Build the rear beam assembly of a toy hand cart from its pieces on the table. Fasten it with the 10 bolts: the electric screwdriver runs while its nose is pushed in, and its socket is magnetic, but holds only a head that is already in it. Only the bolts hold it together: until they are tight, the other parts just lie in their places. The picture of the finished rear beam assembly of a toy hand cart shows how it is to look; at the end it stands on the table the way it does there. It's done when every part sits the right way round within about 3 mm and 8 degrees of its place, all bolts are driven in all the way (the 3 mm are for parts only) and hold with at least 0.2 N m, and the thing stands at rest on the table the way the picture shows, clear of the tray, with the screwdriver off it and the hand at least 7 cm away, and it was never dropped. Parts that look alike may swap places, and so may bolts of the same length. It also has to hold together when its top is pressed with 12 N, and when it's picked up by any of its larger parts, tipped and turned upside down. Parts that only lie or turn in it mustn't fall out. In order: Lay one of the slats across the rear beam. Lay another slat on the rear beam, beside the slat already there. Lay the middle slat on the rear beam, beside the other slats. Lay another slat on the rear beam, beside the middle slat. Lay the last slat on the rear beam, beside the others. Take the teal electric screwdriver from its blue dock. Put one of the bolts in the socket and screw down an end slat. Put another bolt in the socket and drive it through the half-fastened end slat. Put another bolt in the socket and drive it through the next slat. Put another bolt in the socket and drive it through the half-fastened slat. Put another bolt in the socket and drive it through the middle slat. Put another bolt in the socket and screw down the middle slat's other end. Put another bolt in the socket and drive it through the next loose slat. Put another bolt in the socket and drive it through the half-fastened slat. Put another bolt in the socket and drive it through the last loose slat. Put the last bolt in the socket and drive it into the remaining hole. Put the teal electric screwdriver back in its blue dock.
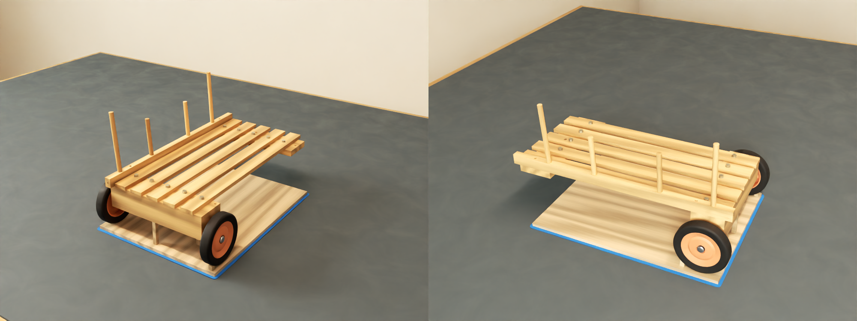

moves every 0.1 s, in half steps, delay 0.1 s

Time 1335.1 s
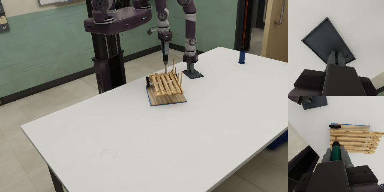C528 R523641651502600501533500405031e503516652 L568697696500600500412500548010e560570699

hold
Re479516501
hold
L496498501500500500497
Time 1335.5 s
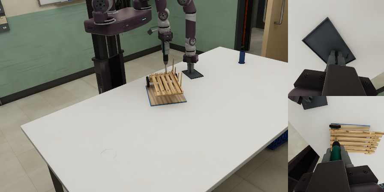C528 R523641651501600501533500405031e502517652 L568697696500600500412500548010e560570699

R496504501
R498502500 L498500500500500500497
R496496501
R496488501
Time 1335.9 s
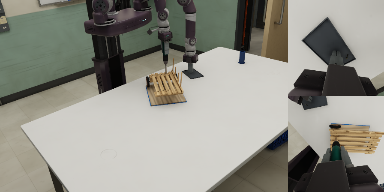C528 R523641651502600501533500405031e500517652 L568696696500600500412500548001e560570699

R496478501
R496468499
R496460499 L496498501500500500506
R496462499
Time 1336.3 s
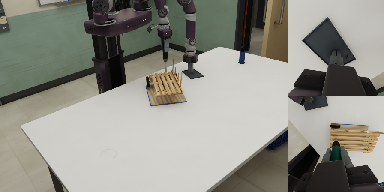C528 R523636651502600501533500405031e498514652 L568696695500600500412500548002e560570699

R498470500
R498480500
R498490500
R498494500
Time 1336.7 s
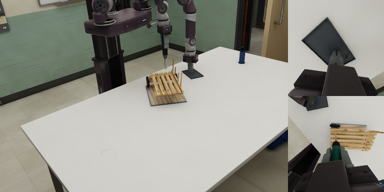C528 R523631651502600501533500405031e494510653 L568696696500600500412500548002e560570699

hold
hold
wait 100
L498496501
L498490500
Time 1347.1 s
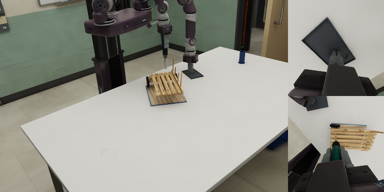C528 R523631651502600501533500405031e494509653 L568696696500600500412500548002e560570699

L496482499500498500500
L492476498500492502500
L486472497497482503500
L480468491496468507500
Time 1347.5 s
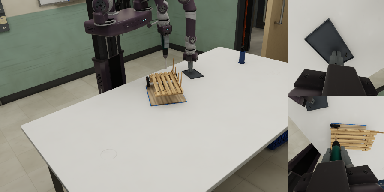C528 R523631651502600501533500405031e494509653 L568693695499600500410499544002e560567699

L474466488495454511500
L469470484494442515500
L467474484494436517500
L463474483495434519500
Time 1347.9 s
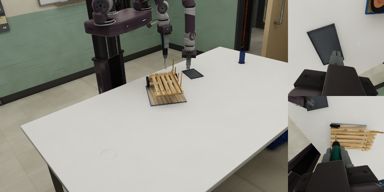C528 R523631651502600501533500405031e494509653 L563687692492600494401493510002e559561700

L461474482497432522500
L461472481500430525500
L461472481502430525500
L463472483502434525500
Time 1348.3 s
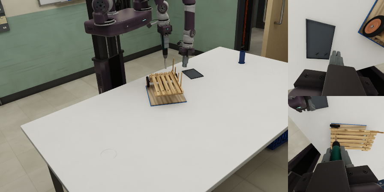C528 R523631651502600501533500405031e494509653 L556681688481597487411478461002e559556700

R496496501500500498500 L465472483502438525500
R491494502503498495500 L463472483506436528500
R486492505509496490500 L463474481508436529500
R480488506514496485500 L465476481508442527500
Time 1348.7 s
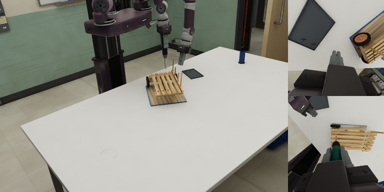C528 R522631651505600502534501406031e493509652 L548676685472594479444466424002e560553699

R473488502515494479500 L469478484508448527500
R469486501516492475500 L469478484510450527500
R464484504517490473500e400514487 L469476484510452527500
R462482505519490472500 L469474484512450528500e508492494
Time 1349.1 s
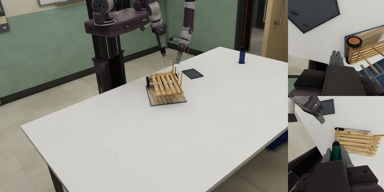C528 R517629652520597515538506408031e481508649 L542671681464589472484465408002e561551699

R459480507522490468500e404518489 L467472482515444532500
R461478509523488464500e427512487 L466472480518442537500
R463480508520490466500e458506478 L468474480518446537500
R471484508516492469500e482508473 L469474484518450535500
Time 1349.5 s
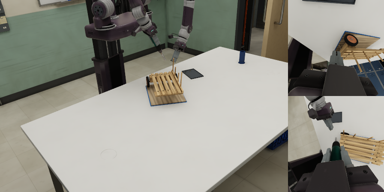C528 R509625654540586531547510412031e461512647 L536666677456583466530478407002e561549697

R482494508512494474500 L473476485517456533500
R491504510508494483500e509518480 L478482489512464526500
R501510513504496491500 L485488494508476516500
R505512512e520514493 L490492498504486509500
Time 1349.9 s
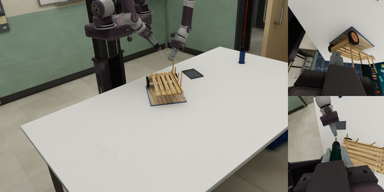C528 R506625655552576540553509415031e459514642 L531662674450577461558497419002e561548697

R504510511
R502504507
hold
hold
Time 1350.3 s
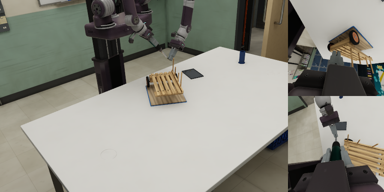C528 R508627657552575541553509416031e462516642 L530661674449576460562499421002e561548697

hold
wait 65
L496496501
L494494501
L492492498
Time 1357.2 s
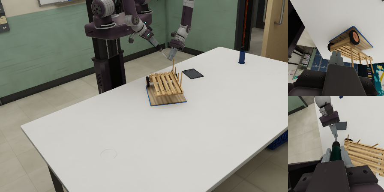C528 R508627657552575541553509416031e462517642 L530661674449576460562499421002e561548697

L493490496
L493488496
L495490497
L495492497
